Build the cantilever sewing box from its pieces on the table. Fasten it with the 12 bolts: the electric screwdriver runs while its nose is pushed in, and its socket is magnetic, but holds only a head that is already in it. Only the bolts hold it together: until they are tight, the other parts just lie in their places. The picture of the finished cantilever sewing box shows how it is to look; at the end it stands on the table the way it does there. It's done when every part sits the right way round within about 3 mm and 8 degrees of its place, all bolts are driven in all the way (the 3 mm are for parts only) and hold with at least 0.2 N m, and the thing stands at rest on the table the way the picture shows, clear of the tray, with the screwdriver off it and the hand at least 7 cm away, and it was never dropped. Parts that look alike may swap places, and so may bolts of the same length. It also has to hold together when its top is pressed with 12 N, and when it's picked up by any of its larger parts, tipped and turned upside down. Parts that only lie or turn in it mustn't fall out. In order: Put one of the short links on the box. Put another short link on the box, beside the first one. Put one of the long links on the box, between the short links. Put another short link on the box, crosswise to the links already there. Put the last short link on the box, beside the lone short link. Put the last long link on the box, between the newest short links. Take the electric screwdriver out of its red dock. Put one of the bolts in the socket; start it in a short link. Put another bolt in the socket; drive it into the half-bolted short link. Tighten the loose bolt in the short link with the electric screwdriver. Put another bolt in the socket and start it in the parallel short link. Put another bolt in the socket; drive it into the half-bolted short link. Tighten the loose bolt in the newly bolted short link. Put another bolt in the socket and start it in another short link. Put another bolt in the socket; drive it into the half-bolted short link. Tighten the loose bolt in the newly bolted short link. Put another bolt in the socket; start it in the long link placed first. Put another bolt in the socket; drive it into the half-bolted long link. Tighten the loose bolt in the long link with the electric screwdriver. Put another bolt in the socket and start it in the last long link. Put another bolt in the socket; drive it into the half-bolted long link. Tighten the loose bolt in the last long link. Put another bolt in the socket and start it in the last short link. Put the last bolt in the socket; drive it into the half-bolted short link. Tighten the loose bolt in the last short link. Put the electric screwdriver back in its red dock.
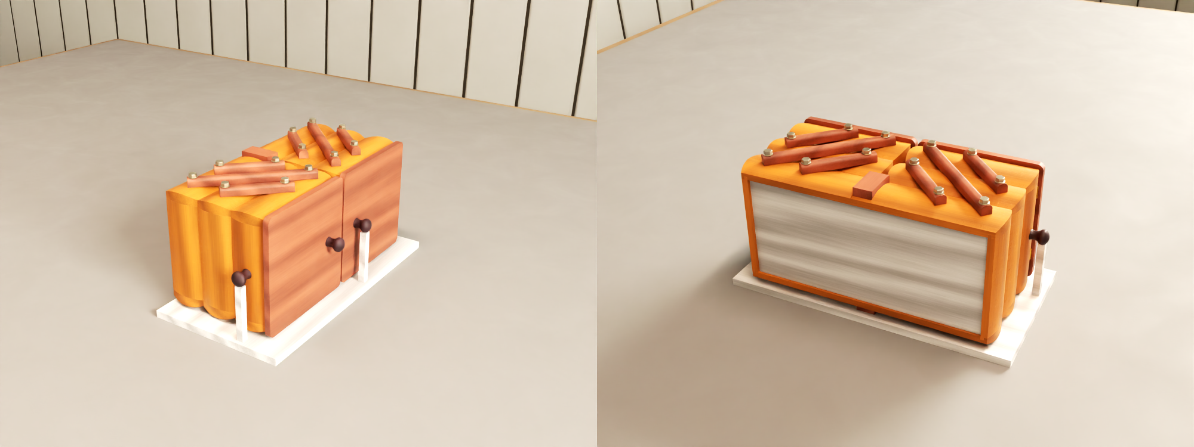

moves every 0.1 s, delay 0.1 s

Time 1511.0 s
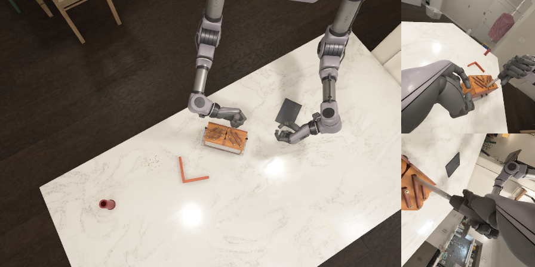C573 R546777333552528419582509556000t565596578i520533576m505529563r490528559l473539571e512750434 L587789341425544549544478587001t516465608i522442610m505456574r489460566l473462559e641751419

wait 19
R501503501499498499500
R502502502499496499500
R502493503499496500500
R502481503
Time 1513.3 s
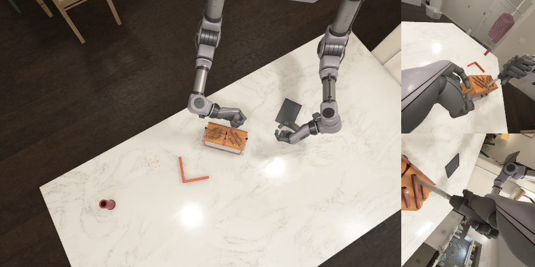C573 R546777333554528421581509558000t565596578i520533576m505529563r490528559l473539571e511750433 L587789341425544549544478587001t516465608i522442610m505456574r489460566l473462559e641751419

R501481502
hold
R500498500
hold
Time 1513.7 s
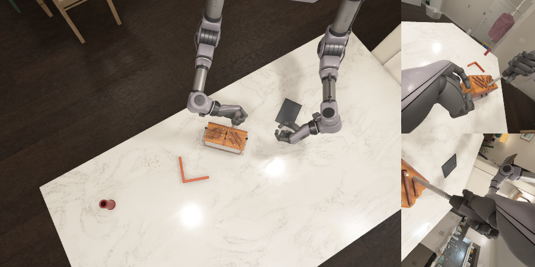C573 R547771334555527421580509559000t565596578i520533576m505529563r490528559l473539571e511750433 L587789341425544549544478587001t516465608i522442610m505456574r489460566l473462559e641751419

hold
hold
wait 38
R500499500 L500500500499501499500
R500497502500500499500 L501502501497503498500
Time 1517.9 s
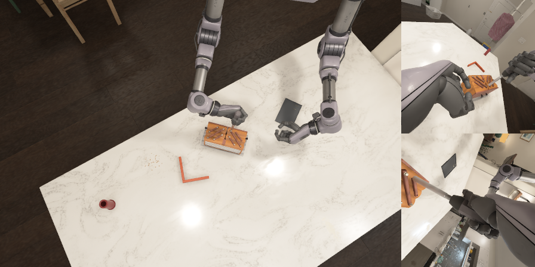C573 R547771334556527421580509559000t565596578i520533576m505529563r490528559l473539571e511750433 L587789341425544549544478587001t516465608i522442610m505456574r489460566l473462559e641751419

R501495504499500498500 L503504503494506497500
R502492507497499497500 L506507508490510494500
R503488510496499495500 L509510511486514492500
R503485512494498494500 L510512514484518491500
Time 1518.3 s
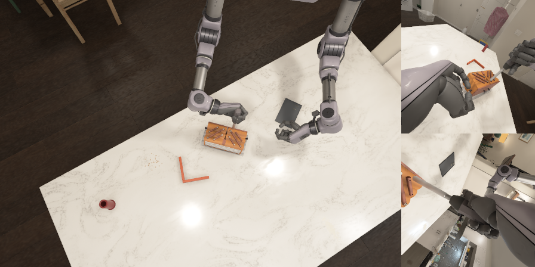C573 R548767337557521421580508560000t565596578i520533576m505529563r490528559l473539571e511750436 L590792344436557552554486583001t516465608i522442610m505456574r489460566l473462559e640751419

R503486513494498493500 L510512515483520491500
R502485513494498493500 L510512515483521491500
R503485514494498493500 L511513516484522491500
R503485513493498493500 L511514516485523492500
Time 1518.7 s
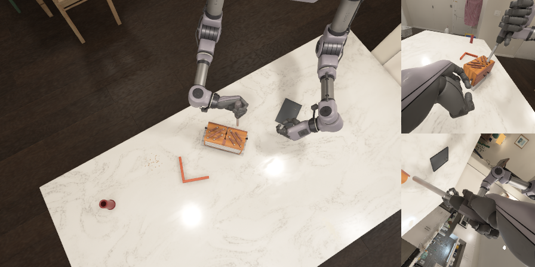C573 R549762342561509421579506561000t565596578i520533576m505529563r490528559l473539571e512751440 L595798350457575551573495568001t516465608i522442610m505456574r489460566l473462559e639751420

R504485513493498492500 L511514516485524493500
R503485513494498492500 L512514517485524494500
R502485513494499493500 L512514518486525495500
R502484514494499493500 L512514518487526495500
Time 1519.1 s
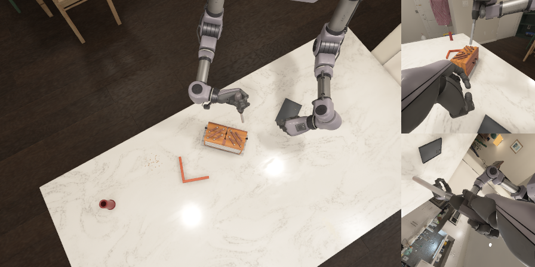C573 R551755347563495422578503563000t565596578i520533576m505529563r490528559l473539571e514752445 L601804357481588543591500541001t516465608i522442610m505456574r489460566l473462559e637752422

R503484514493498493500 L513514517488526496500
R504484513493498493500 L513514517489526497500
R504484512494498493500 L512515517489527498500
R504484513494498493500 L512515517490527499500
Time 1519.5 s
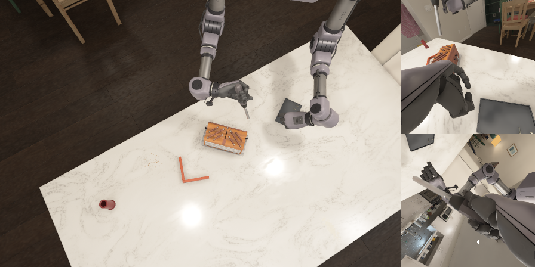C573 R552748353563481425577501564000t565596578i520533576m505529563r490528559l473539571e516752450 L607811364500595530600499504001t516465608i522442610m505456574r489460566l473462559e634752425

R504485513494498493500 L512515517491527499500
R505484513493498493500 L513514517492528500500
R505484513493498493500 L514514517493528501500
R504484512494498493500 L515515518494529502500
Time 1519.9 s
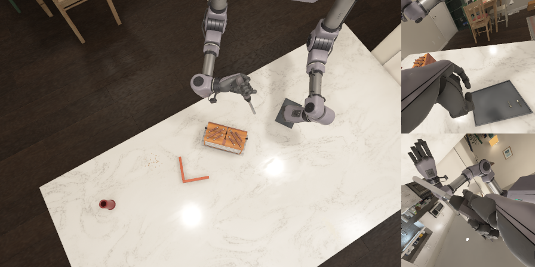C573 R554740360562466430575500566000t565596578i520533576m505529563r490528559l473539571e520753454 L614818371509599513592497460001t516465608i522442610m505456574r489460566l473462559e631753429

R503486512494498493500 L515516518495529503500
R502489510495499494500 L514516517495529504500
R502492506497499496500 L513516516497528505500
R502495503498499498500 L513516515498527505500
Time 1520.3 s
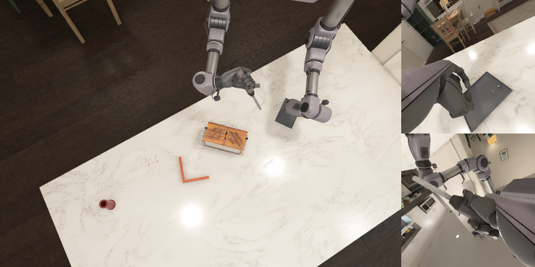C573 R555735364560456433574498568000t565596578i520533576m505529563r490528559l473539571e522753455 L619824377508600504572497430001t516465608i522442610m505456574r489460566l473462559e630753431

L513516513498526505500
R500499500 L511516511499522505500
L507514509500516504500
L504510504500509502500
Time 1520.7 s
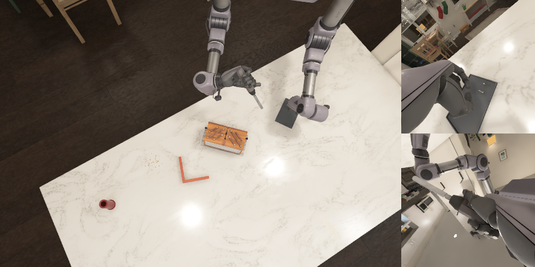C573 R555734365560455434573498568000t565596578i520533576m505529563r490528559l473539571e523753456 L624832383500600500542500409001t516465608i522442610m505456574r489460566l473462559e629753431

L501507502499504500500
hold
L500501501500500500500
L500500500
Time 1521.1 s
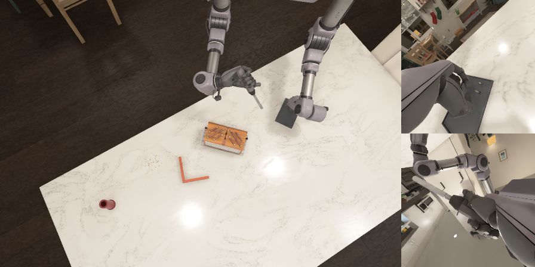C573 R555734364560455434573499568000t565596578i520533576m505529563r490528559l473539571e523753456 L625833383500600500539500408001t516465608i522442610m505456574r489460566l473462559e629753431

hold
hold
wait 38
L502503501
L506508502500499500500
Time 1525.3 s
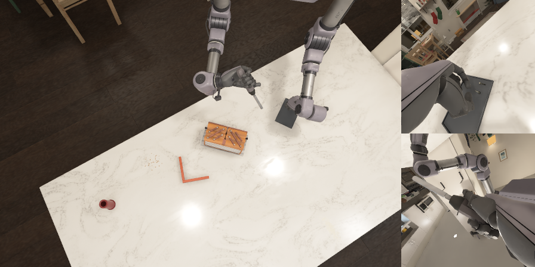C573 R555734364560455434573499568000t565596578i520533576m505529563r490528559l473539571e523753456 L625834383499600500539500408001t516465608i522442610m505456574r489460566l473462559e629753431

L508512503
L505512502
L501510501
L499509500
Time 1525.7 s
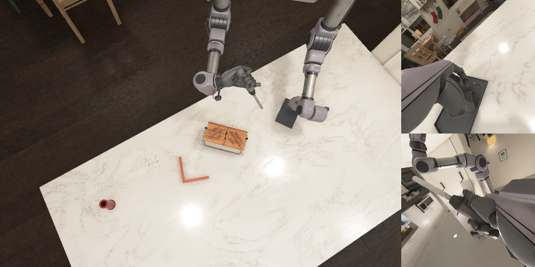C573 R555734364560455434573498568000t565596578i520533576m505529563r490528559l473539571e523753456 L627838384500600500540500408001t516465608i522442610m505456574r489460566l473462559e631753430

L500507500
hold
L500502500
hold
L500503500t500497499i500503499
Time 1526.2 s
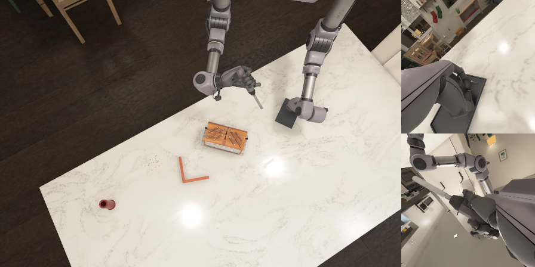C573 R555734364560455434573498568000t565596578i520533576m505529563r490528559l473539571e523753456 L627840384500600500540500408000t516465608i522442609m505456574r489460566l473462559e630753428

L500503499t501494498i500506497m500500497r500500497l500500498
Lt501492497i500507497
Lm500500497r500500497l500500497
Li500504499m500500497r500500497
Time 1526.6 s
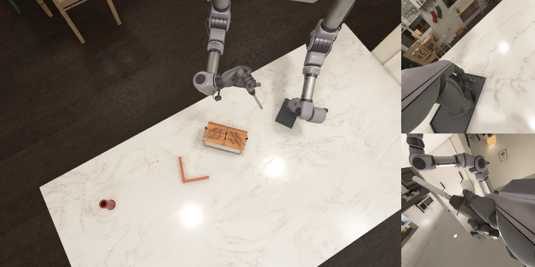C573 R555734364560455434573499568000t565596578i520533576m505529563r490528559l473539571e523753456 L627840384500600500540500408000t516460606i521447607m505456571r489460563l473462557e630752428

Lt501495499m500500497l500500498
Li500505498m500500497r500500497l500500498
L499502501t500498500i500503499m500500497r500499497l500500498
Lt500500501i500501500m500500497l500499498
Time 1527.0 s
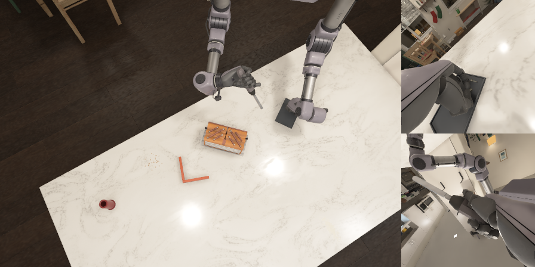C573 R555734364560455434573499568000t565596578i520533576m505529563r490528559l473539571e523753456 L627840384500600500540500408000t516459606i521447608m505456567r489459559l473462554e630752428

Lm500500499r500499500
Lm500500501l500499500
Lr500500502l500500501
hold
Lm500500501
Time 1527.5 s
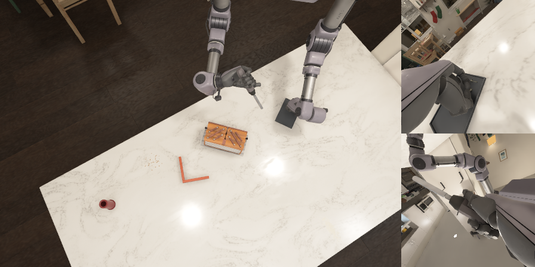C573 R555734364560455434573499568000t565596578i520533576m505529563r490528559l473539571e523753456 L627840384500600500540500408000t516459606i521447607m505456568r488459560l473461554e630752428

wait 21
Lt501500501
hold
hold
hold
L500501501
L500499501
L500495501t501499500i500502499
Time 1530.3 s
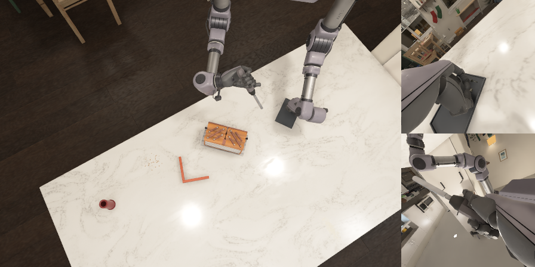C573 R555734364560455434573499568000t565596578i520533576m505529563r490528559l473539571e523753456 L627840384500600500540500408000t516460607i521447608m505456568r488459560l473461554e630752428

L500490500t501498500i500503499
L497485497502497500500t501497499i500503498
L494482493505493501500i500504498m500500499r500500499
L490482488509487501500t500496498i499505497l500500499
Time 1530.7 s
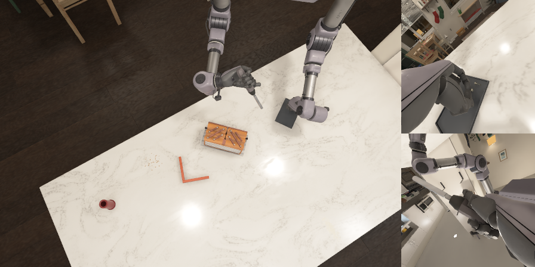C573 R555734365560455434573499568000t565596578i520533576m505529563r490528559l473539571e523753456 L626834383499600503544503410000t517459607i521447608m505456568r488459560l473461554e631753429

L487482485513483501500t500495498m500500498r500499498l500499499
L482483483516479501500t501494497i500506496m500499498r500499498l500499498
L480484482517477502500i499507496m500499498r500499498
L480484482517476502500t501493497m500499498r500499498l500499498
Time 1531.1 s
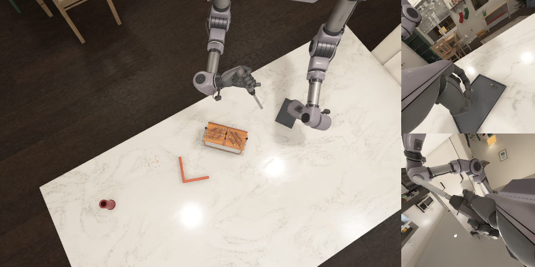C573 R555734364560455434573499568000t565596578i520533576m505529563r490528559l473539571e523753456 L618827378494597523567521428000t516459607i521447608m505455565r488458558l472460552e633751417

L482485482518475502500m500500498
L482486483517475502500
L482486483517475502500
L481486484517476502500t501497499i500504497
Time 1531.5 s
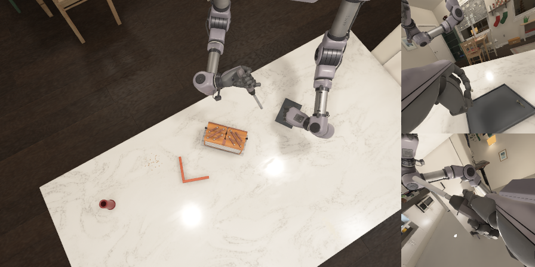C573 R555734364560455434573498568000t565596578i520533576m505529563r490528559l473539571e523753456 L611821372483590540584535458000t516459607i521448609m505455563r488457556l472460551e636749409

L481487484517476502500t501498499m500500502r500501502l500501502
L481486483517475502500m500501503r500501503
L482485483517475502500m500501504r500501503l500501503
L484485485517475502500r500501502
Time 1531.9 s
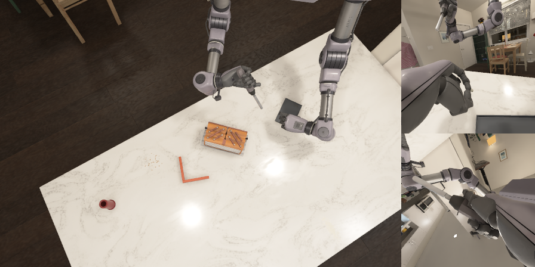C573 R555734364560455434573499568000t565596578i520533576m505529563r490528559l473539571e523753456 L602814366465578552591542499000t516459607i521448609m505456566r488458559l472461553e639747404

L484486486517475502500
L483487487517475502500
L481486486517475502500
L480486487517475502500
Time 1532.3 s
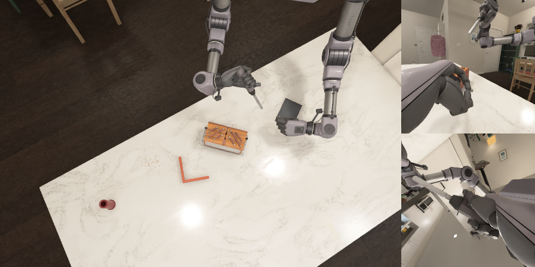C573 R555734364560455434573499568000t565596578i520533576m505529563r490528559l473539571e523753455 L593807359442562554581538544000t516459607i521448609m505456568r488459560l473461554e643748410

L480486487517474502500
L481486486517474502500
L482486486517475501500
L482485487517475501500
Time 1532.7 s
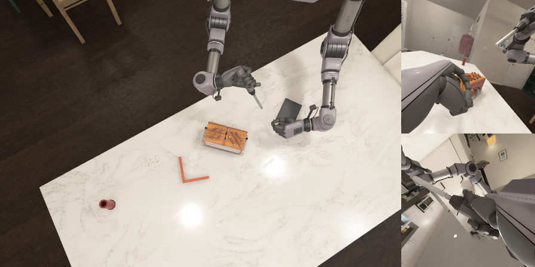C573 R555734364560455434573499568000t565596578i520533576m505529563r490528559l473539571e523753455 L586801353426549545562526574000t516459607i521448609m505456568r488459560l473461554e644751419

L482485488517475502500
L482487490515477502500
L483489490513480501500
L487492493510485501500
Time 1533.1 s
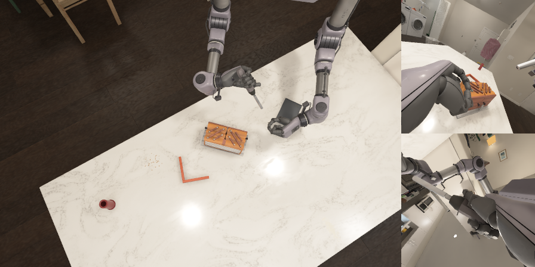C573 R555734364560455434573499568000t565596578i520533576m505529563r490528559l473539571e523753455 L578794347412539529534507594000t516459607i521448609m505456568r488459560l473461554e639753431

L492496496506490501500
L497498498503495500500
hold
L500500500500499500500t502498500
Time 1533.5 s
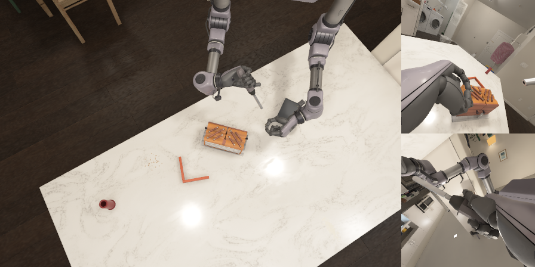C573 R555734364560455434573499568000t565596578i520533576m505529563r490528559l473539571e523753456 L575792345409536521523499597000t516459607i521448609m505456568r488459560l473461554e634753436

hold
hold
hold
Lt501497499i500505497
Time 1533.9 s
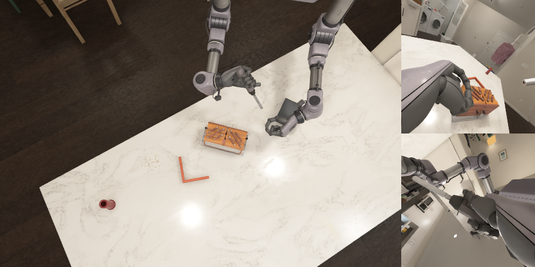C573 R555734364560455434573499568000t565596578i520533576m505529563r490528559l473539571e523753456 L575792345409536521522499598000t517459608i521448609m505456568r488459560l473461554e634753437

Lt501496498
Lt501495498i500506496m500500499r500500499l500500499
Lm500499498r500499498
Lt501494497i500507495l500500498
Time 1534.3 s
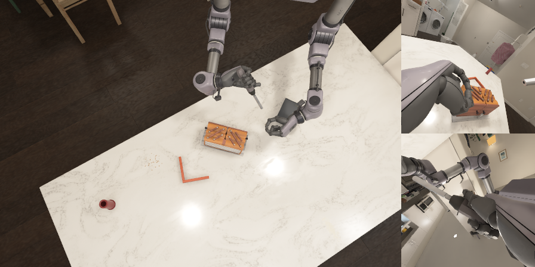C573 R555734364560455434573499568000t565596578i520533576m505529563r490528559l473539571e523753456 L575793345409536521522499598000t517459608i521448609m505456567r488459559l473461554e634753437

Lt501493497m500499498r500499498l500499498
Li500508495m500500498
Lm500500498r500499498l500499499
Lm500500498l500500499
hold
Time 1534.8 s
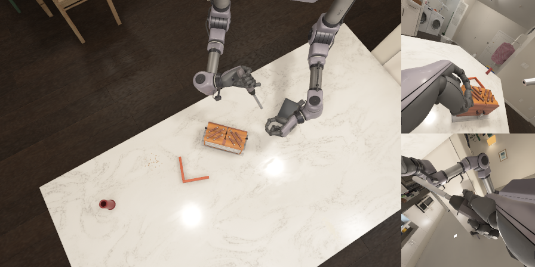C573 R555734364560455434573499568000t565596578i520533576m505529563r490528559l473539571e523753456 L575793345409536521522499598000t517459608i521448609m505455563r488457556l472460551e634753437

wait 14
R501501499 L500500500499500500500
R503503498500501501500 L500499500498499501500
R506505496500502502500 L500499500497497502500
R509508495501502504500 L500499501495495504500i499508494
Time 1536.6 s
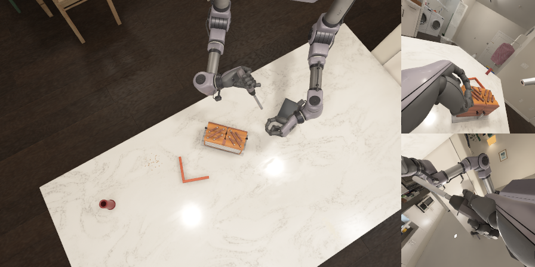C573 R556735364560455434573499568000t565596578i520533576m505529563r490528559l473539571e523753455 L575792345409536520521501598000t517459608i521448609m505455563r488457556l472460551e634753437

R511511494501502505500 L499499502493493505500
R512513493500503506500 L499499502493492505500
R514514493500503506500 L499498501492492505500
R515514492501503506500 L499498500492492506500
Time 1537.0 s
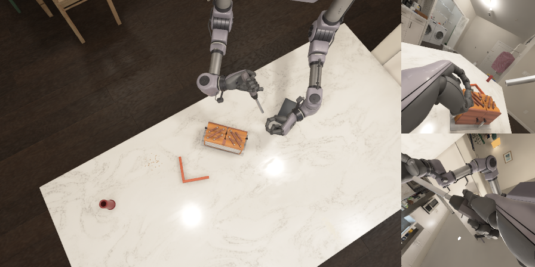C573 R560739362560458432576504565000t565596578i520533576m505529563r490528559l473539571e526753455 L575792346405532508512510599000t517459608i521448609m505455563r488457556l472460551e634753441

R515513492501503506500 L499499501492493506500
R513512493501503506500 L499499502493494505500
R511511493501503505500 L499499501495495504500t500493497
R510510493501502505500 L500499501497497502500
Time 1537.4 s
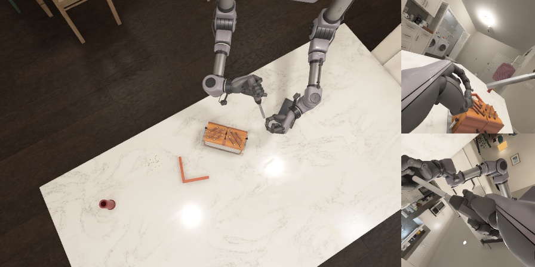C573 R566746358560464429578510561000t565596578i520533576m505529563r490528559l473539571e531753454 L574791345403524494500523597000t517459608i521448609m505455563r488457556l472460551e636753444

R508507494500502504500 L500500500498499501500
R506504496 L500500500t501494497
Lt502495498i500507495
R501500499501500501500 Lt502499500i500504497m500500501r500501501l500500501
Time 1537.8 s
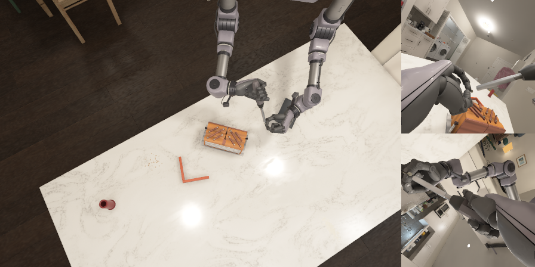C573 R570749356560466427579513559000t565596578i520533576m505529563r490528559l473539571e533752453 L574791345403522492498525597000t515458607i521448609m505455563r488457556l472460551e636753444

Lm500501503r500501502l500501502
Lm500501504r500501503l500501503
Lr500501503
Lm500500502
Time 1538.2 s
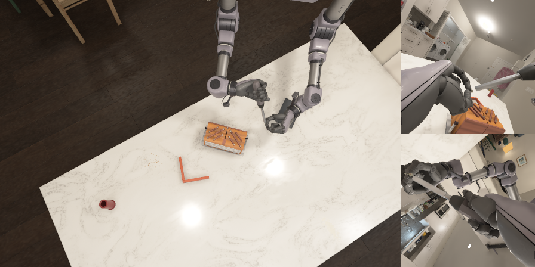C573 R570749356560467427579513559000t565596578i520533576m505529563r490528559l473539571e533752453 L574791345403522492498525597000t515459608i521448609m505456565r488458558l473461553e636753444

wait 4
Lr500500501
Lm500500501
hold
hold
Lt502498499
hold
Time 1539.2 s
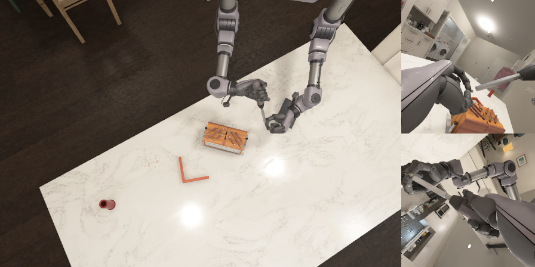C573 R570749356560467427579513559000t565596578i520533576m505529563r490528559l473539571e533752453 L574791346403522492498525597000t515459608i521448609m505456568r488459561l473461554e636753444

hold
hold
hold
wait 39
L500499500503499500500
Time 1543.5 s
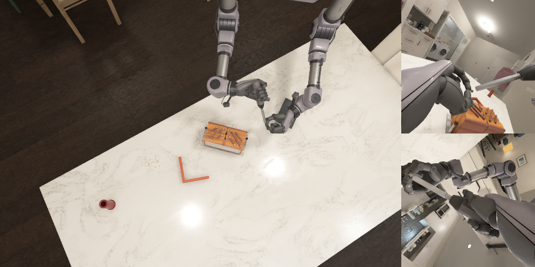C573 R570749356560467427579513559000t565596578i520533576m505529563r490528559l473539571e533752453 L574791346403522492498525597000t516459608i521448609m505456568r488459561l473461554e636753444

L500499500507499500500
L499499501509499500500
L499499501510500500500
L499498501511500500500
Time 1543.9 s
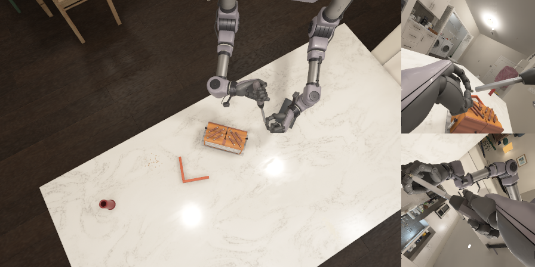C573 R570749356560467427579513559000t565596578i520533576m505529563r490528559l473539571e533752453 L574790346403523493497515599000t516459608i521448609m505456568r488459561l473461554e633752446

L500498500511500500500
L499499500508499500500
hold
hold
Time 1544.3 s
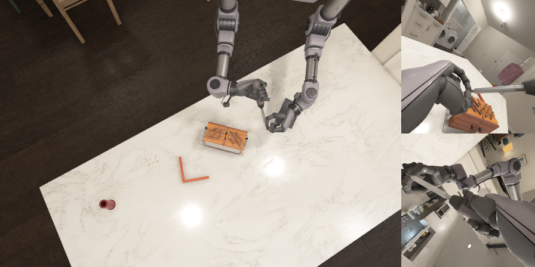C573 R570749356560467427579513559000t565596578i520533576m505529563r490528559l473539571e533752453 L574790346403523496497503600000t516459608i521448609m505456568r488459561l473461554e631752448

hold
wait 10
Lt502497499
hold
hold
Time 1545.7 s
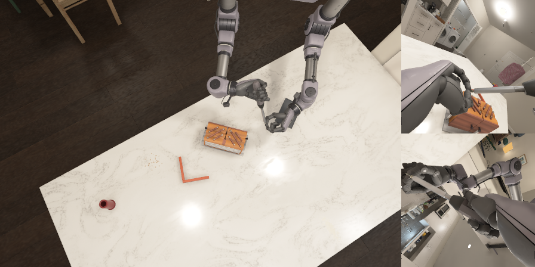C573 R570749356560467427579513559000t565596578i520533576m505529563r490528559l473539571e533752453 L574790346403523496496502600000t516459608i521448609m505456568r488459561l473461554e631752448

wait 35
L500499500500501500500
L500499500500503499500
L501499500501505498500
L500499500
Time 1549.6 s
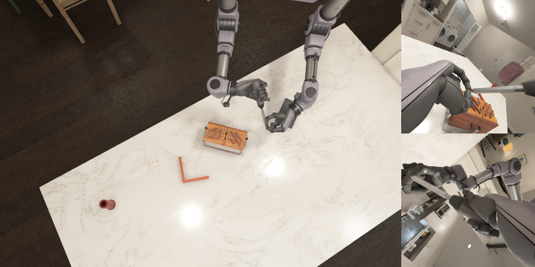C573 R570749356560467427579513559000t565596578i520533576m505529563r490528559l473539571e533752453 L574790346403525500500502600000t516459608i521448609m505456568r488459561l473461554e631752447

L499498500
hold
L499499501
L499499501499498501500
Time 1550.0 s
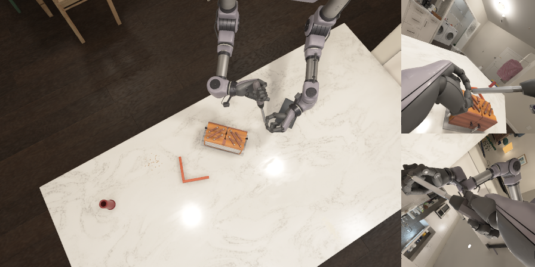C573 R570749356560467427579513559000t565596578i520533576m505529563r490528559l473539571e533752453 L573789346403525501501501600000t516459608i521448609m505456568r488459561l473461554e631752447

hold
L499500501500501499500
L500499500502504498500
L500499499501502499500
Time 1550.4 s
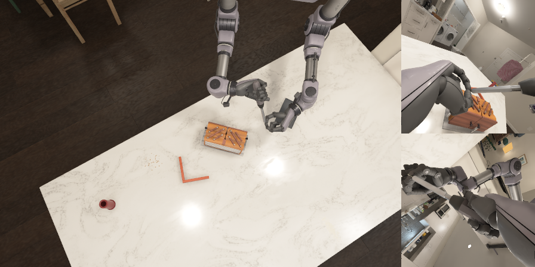C573 R570749356560467427579513559000t565596578i520533576m505529563r490528559l473539571e533752453 L573789347403526502502501600000t516459608i521448609m505456568r488459561l473461554e630752447

L499500500500499500500
L499500501499499501500
hold
L500500499
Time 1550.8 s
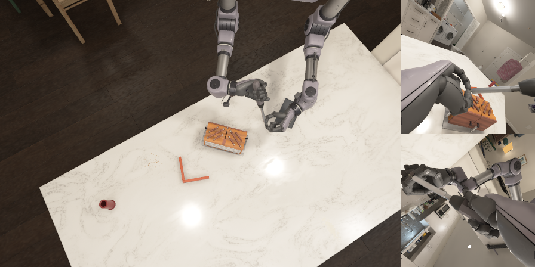C573 R569749356560467427579514559000t565596578i520533576m505529563r490528559l473539571e533752453 L573789347403525501501501600000t516459608i521448609m505456568r488459561l473461554e630752447

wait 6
Lm500500499r500500499
Lm500500498
Lt501498499i500503498r500500498l500500499
hold
